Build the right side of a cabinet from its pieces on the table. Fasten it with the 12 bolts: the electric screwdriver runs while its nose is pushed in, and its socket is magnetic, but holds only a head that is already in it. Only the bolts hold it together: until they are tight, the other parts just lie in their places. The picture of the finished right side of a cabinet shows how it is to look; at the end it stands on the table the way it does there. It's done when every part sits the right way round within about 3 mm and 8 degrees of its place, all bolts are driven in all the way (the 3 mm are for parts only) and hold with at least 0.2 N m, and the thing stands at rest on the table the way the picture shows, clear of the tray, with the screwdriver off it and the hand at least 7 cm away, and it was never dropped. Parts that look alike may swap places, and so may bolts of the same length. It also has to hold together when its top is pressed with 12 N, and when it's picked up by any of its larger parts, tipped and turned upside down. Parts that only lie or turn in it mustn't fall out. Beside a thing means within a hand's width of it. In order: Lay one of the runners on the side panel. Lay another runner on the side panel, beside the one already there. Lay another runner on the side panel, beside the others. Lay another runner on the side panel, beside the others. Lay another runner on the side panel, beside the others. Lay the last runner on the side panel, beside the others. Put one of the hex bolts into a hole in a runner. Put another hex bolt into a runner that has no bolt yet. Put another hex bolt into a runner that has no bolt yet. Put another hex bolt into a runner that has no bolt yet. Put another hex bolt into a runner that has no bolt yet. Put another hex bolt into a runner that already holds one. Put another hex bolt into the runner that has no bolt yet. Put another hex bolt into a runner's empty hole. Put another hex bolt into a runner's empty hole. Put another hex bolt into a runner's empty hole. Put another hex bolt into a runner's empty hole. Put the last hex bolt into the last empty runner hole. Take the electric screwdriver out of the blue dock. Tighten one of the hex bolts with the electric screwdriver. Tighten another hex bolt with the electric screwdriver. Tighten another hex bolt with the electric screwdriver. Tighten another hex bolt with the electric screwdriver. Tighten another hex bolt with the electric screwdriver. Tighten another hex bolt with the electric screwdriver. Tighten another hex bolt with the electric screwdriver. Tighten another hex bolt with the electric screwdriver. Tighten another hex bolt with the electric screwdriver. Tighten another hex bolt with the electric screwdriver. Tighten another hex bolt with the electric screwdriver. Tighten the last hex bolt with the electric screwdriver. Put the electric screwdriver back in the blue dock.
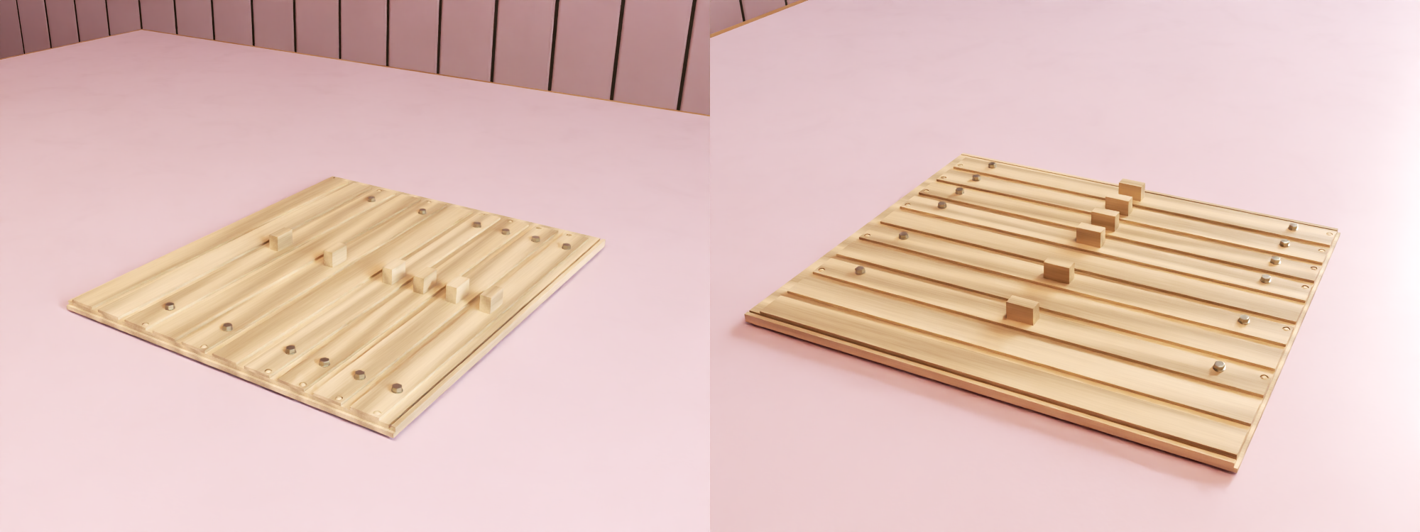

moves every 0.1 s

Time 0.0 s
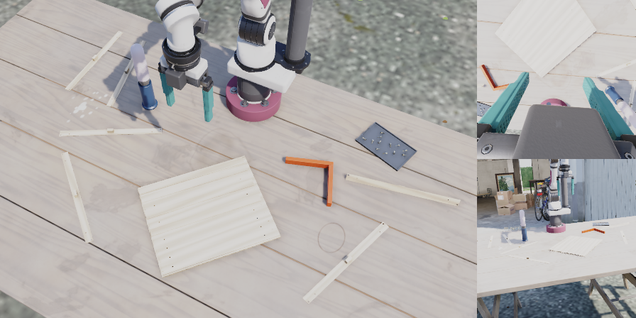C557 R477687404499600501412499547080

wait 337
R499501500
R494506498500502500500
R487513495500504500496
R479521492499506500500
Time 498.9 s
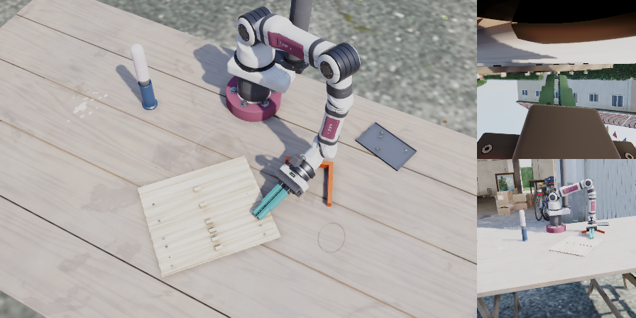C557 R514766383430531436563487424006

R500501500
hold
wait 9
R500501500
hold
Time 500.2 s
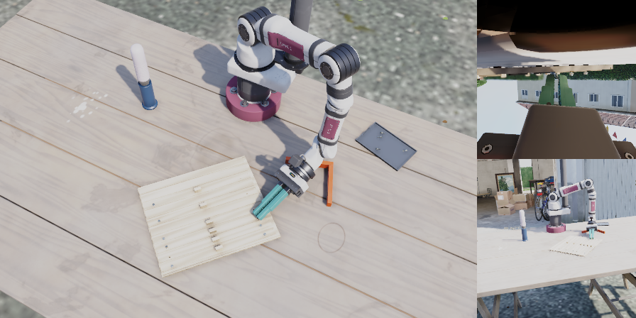C557 R514767383430532436563487424006

R500501500
R500502500
R500502500500500500514
R500501501500500500508
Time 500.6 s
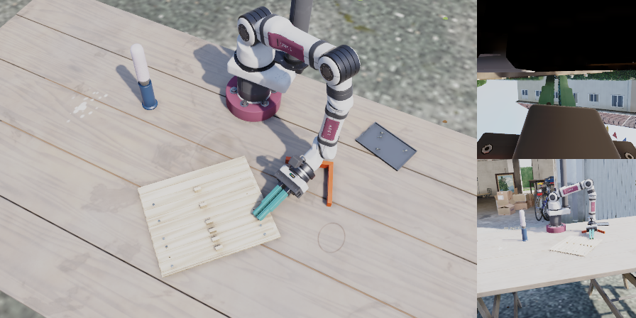C557 R514767383430531436563487424008

hold
hold
hold
hold
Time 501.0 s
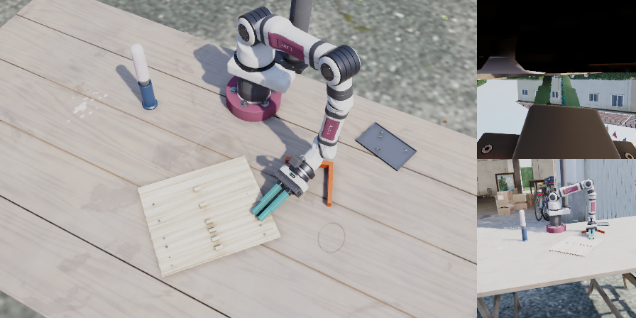C557 R514767383429531436563487424014

hold
hold
hold
hold
hold
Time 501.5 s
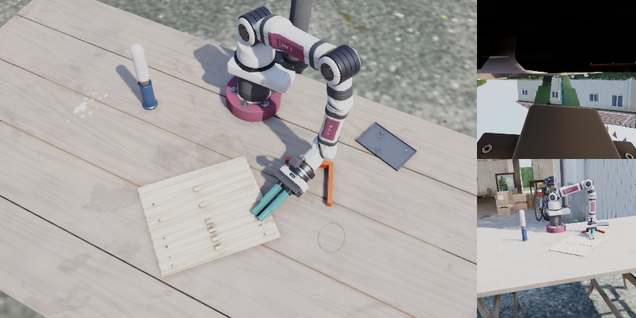C557 R514767383429531436563487424014

hold
hold
hold
hold
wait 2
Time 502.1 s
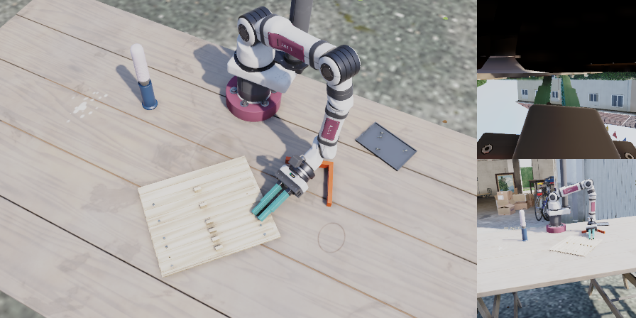C557 R514767383429531436563487424014

hold
hold
hold
hold
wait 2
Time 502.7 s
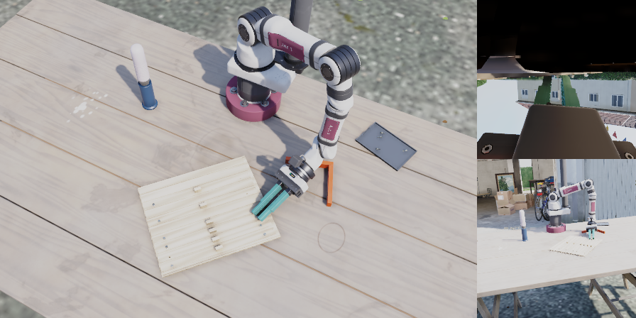C557 R514767383429531436563487424014

hold
hold
hold
hold
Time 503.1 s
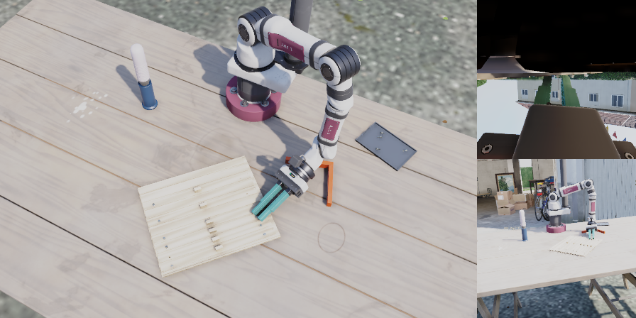C557 R514767383429531436563487424014

hold
hold
hold
hold
hold
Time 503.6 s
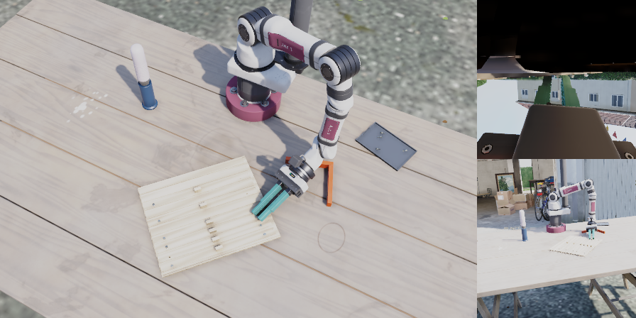C557 R514767383429531436563487424014

hold
hold
hold
hold
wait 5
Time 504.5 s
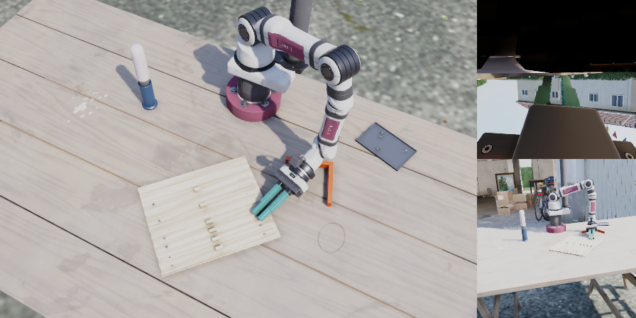C557 R514767383429531436563487424014

hold
hold
hold
hold
